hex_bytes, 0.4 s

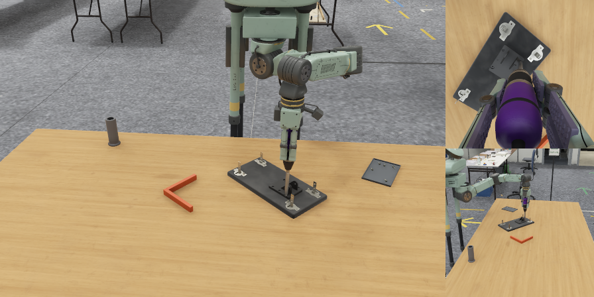R 188 609 1049, 1 100 1, -24 1 -97, 36. Base. Camera 788, 0 50 87, 100 1 0

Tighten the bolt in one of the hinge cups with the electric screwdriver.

800800800800800800D5C800800800
